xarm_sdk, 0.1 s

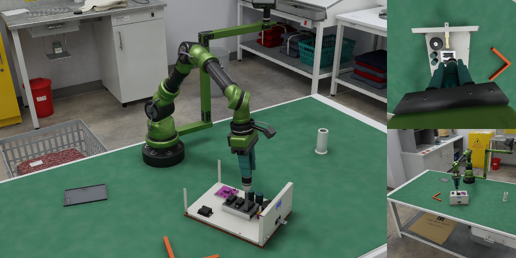R 508 60 199, 12 8 -99, 58 -81 0, 30. Camera 1417 -569 905, -79 40 -46, 47 88 -4
arm.set_servo_cartesian([508.5, 59.5, 199.4, 179.8, -8.3, 35.5])
arm.set_gripper_position(274)

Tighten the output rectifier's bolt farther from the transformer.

arm.set_servo_cartesian([508.5, 59.5, 192.5, 179.7, -8.3, 35.5])
arm.set_gripper_position(186)
